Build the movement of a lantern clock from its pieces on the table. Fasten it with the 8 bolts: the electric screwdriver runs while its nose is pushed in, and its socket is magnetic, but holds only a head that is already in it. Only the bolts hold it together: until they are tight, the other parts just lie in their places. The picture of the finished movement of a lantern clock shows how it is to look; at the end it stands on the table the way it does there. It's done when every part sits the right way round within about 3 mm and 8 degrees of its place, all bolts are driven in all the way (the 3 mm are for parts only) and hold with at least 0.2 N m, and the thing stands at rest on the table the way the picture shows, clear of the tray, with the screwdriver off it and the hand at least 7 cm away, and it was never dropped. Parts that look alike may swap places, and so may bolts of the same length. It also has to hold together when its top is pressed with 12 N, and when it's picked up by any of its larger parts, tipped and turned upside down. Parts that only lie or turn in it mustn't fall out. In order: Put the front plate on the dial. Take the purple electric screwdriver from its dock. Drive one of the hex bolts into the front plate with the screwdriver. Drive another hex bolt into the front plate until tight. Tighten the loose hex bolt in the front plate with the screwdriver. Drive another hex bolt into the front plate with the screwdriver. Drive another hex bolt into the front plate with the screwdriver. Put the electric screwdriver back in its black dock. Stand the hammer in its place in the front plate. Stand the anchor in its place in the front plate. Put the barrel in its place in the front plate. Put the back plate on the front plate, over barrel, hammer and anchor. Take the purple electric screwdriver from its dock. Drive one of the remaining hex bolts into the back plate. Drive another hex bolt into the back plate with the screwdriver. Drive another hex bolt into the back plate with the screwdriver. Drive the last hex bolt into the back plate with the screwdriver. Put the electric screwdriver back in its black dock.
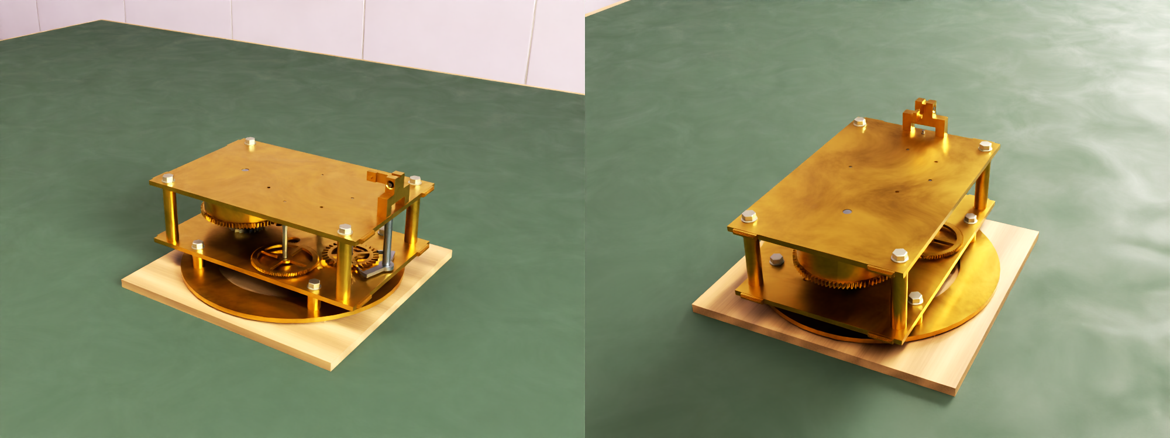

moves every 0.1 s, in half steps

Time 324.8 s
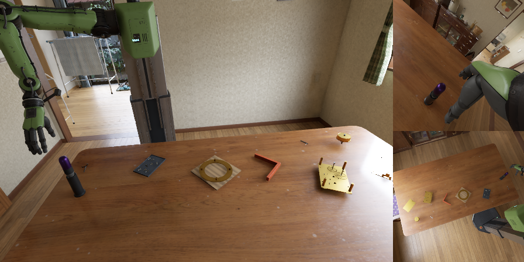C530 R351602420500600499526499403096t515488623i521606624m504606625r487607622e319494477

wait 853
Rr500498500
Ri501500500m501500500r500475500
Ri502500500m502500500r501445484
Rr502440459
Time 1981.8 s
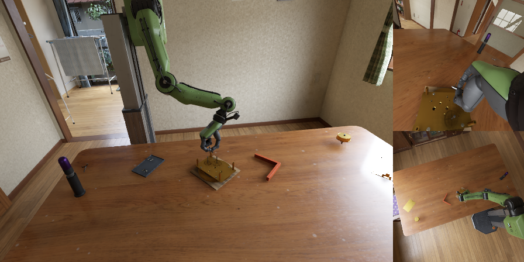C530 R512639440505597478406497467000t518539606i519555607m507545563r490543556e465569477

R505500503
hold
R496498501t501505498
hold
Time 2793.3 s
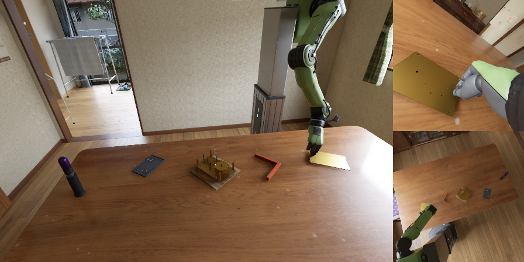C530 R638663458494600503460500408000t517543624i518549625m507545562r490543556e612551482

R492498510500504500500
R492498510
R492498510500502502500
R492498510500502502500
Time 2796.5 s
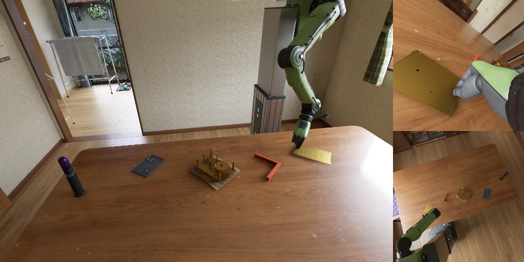C530 R627663475492599506442500418000t517544624i518549625m507545562r490543556e605552492

R495498512500504500500
R495498514
R495498514500502502500
R493498512500502502500
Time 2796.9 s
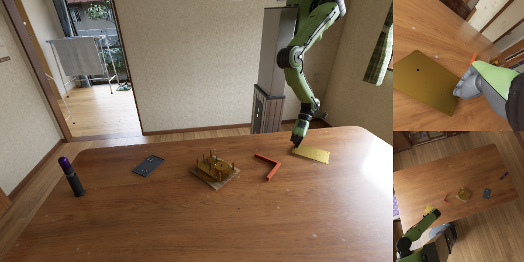C530 R626663477491599507441500419000t517544624i518549625m507545562r490543556e604553493

R495498512500504500500
R495498512500504500500
R495498512500504500500
R495498512
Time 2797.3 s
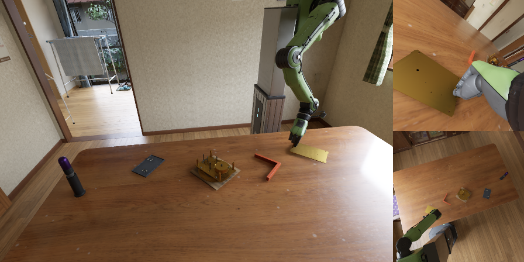C530 R625663479491599507438500421000t517544624i518549625m507545562r490543556e604553494

R495498514500502502500
R495498514500504502500
R497498513
R495498512500504500500
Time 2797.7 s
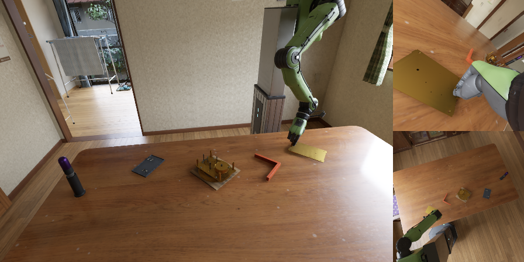C530 R625663481491599508437500423000t517544624i518549625m507545562r490543556e603554496

R495498512
R495498512500504500500
R495498512
R495498512500502502500
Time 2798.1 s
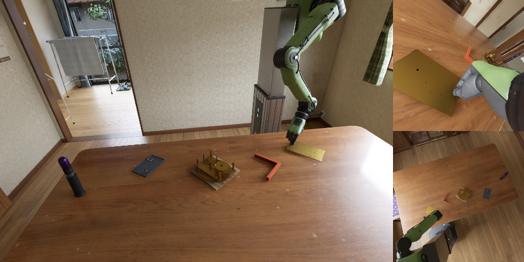C530 R624663483491599508435500424000t517544624i518549625m507545562r490543556e602554497

R495498514500502502500
R495498514500504500500
R495498512500504500500
R497498511500504500500
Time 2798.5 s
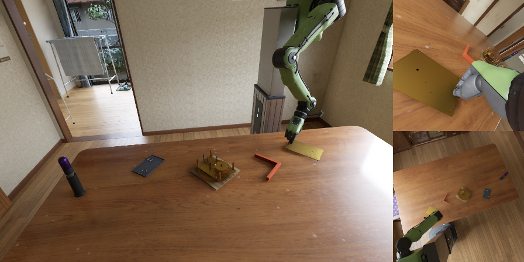C530 R623663486490599509433500426000t517544624i518549625m507545562r490543556e601554499

R497498513
R497498513500502500500t498509496
R495498512500504502500
R495500512
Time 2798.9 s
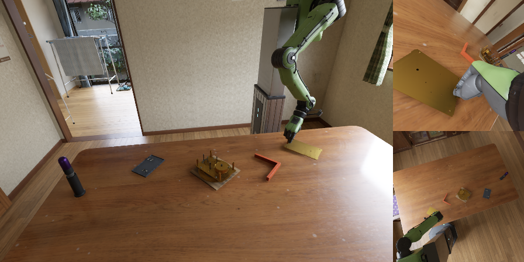C530 R622663488490599509431500428000t517544624i518549625m507545562r490543556e601554500

R495498514500504500500
R495498514
R495496512500502500500
R497498511500502502500
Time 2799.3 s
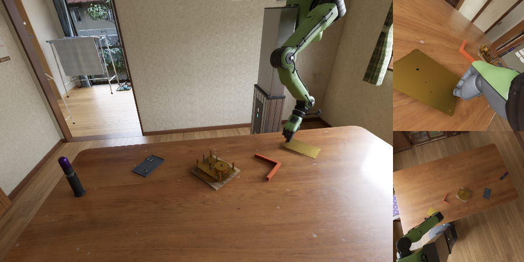C530 R621662490490599510429500429000t517544624i518549625m507545562r490543556e600555502

R497498513500504502500
R497498513
R495498514500504500500
R495498514500504500500
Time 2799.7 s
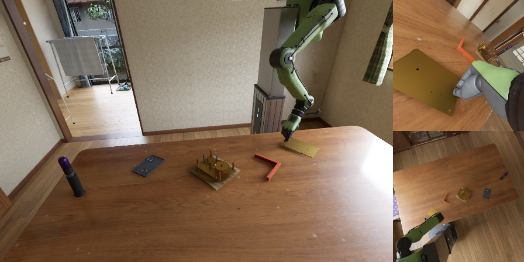C530 R620663493490599510427500432000t517544624i518549625m507545562r490543556e600555503

R495498514
R497498513502502500500
R497498513500504500500t497509497
R497498513500504502500
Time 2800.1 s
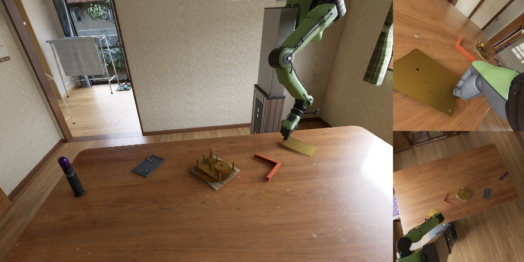C530 R620663495490599511425500433000t517544624i518549625m507545562r490543556e599555505

R497498511
R498498509500502500500
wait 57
Rt498509497
R499500502
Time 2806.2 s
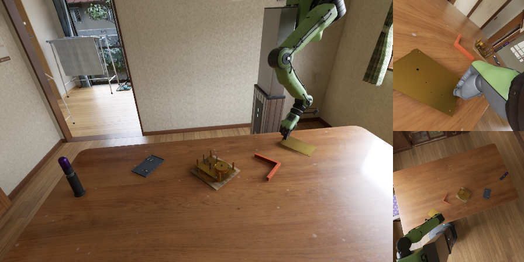C530 R620663497490599511425500434000t517544624i518549625m507545562r490543556e599555506

R499504502
R500510502
R500512500e500518498
R500512500
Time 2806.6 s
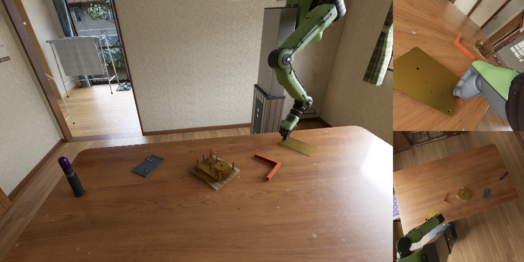C530 R619664497490599511424500435000t517544624i517549625m507545562r490543556e599557506

Rt498509496
hold
R500500502t498507497
hold
hold
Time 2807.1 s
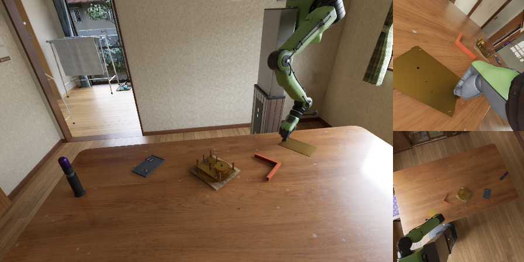C530 R619665497490599511425500434000t516546623i518548624m507545562r490543556e599558506

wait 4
R500502502t499505498i501494497
Rt499502499i500498499
Rt500499500i500501500
Rt500497500i500502500
Rt500496500i500504500
Rt499495500i499505500
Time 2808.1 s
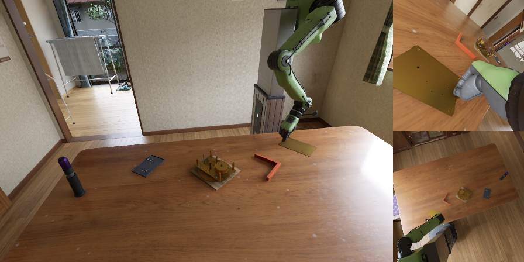C530 R619665497490599511425500434000t517545623i518549623m507545562r490543556e599558506

Rt498486501i498514501m500499505r500498504
Rt498483502i497516502m500498507r500499505
Rt498482502i497517502m500499504r500499505
Rt498486502i497514502m500500506r500499506
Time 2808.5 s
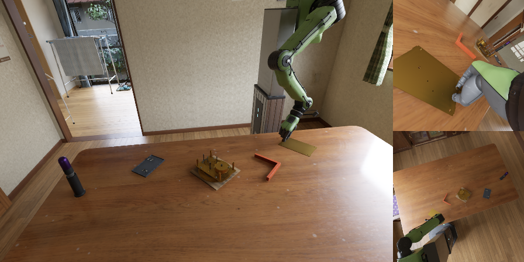C530 R620665497490599511425500434007t515530624i516561624m507544568r490542561e599558506

Rt498489501i497512502m500500505
Rt499497500i498509501m499500506r500499504
Rt502514497i501494498m499500501r500500501
Rt503528492i503482494m500500497r500500497
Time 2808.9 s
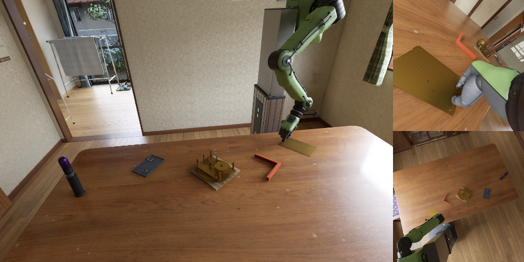C530 R620665497490599511425500434007t515531623i516562624m506544573r490540565e599558506

Rt505537486i505471488r500500497
Rt503526488i504477489m500500497r500500497
R500496500t501514494i502488494m500500497r500500497
Rt501507498i501495498m500500497
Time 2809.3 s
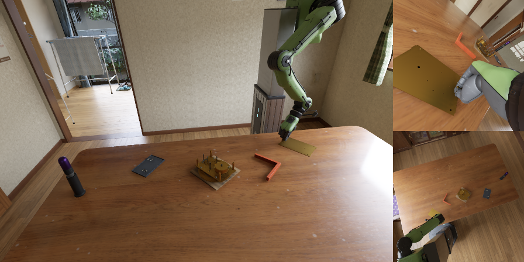C530 R619666497490599512425500434000t517547619i519549620m506544569r490541561e599558506

Rt500501501i499500501m500500497r500500497
Rt499496502i497504502m500500497r500501497
Rt499494502i498505502m500500497
Rt499496502i499503502r500501498
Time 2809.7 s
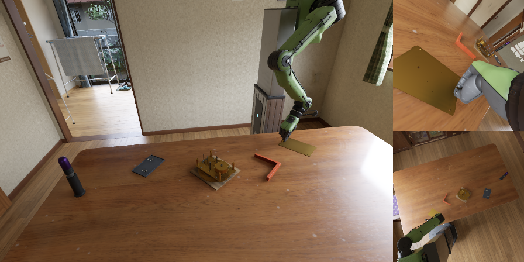C530 R620665497490599511425500434000t516543621i517554623m506544565r490541558e599558506

Rt499496502i499503502m500501499r500501499
Rt499496502i499503502m500501501r500500501
Rt499492501i499505501m500500503r500500502
Rt499492501i499505501m500499504r500499503
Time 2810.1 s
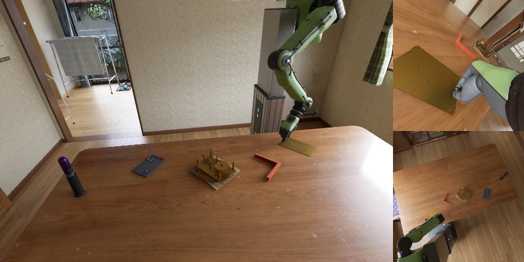C530 R620665497490599511425500434000t516537623i516557624m506544566r490542559e599558506

Rm500499504r500499503
Ri499504501m500500503r500499503
Rt500498501m500500503r500500503
R498496500
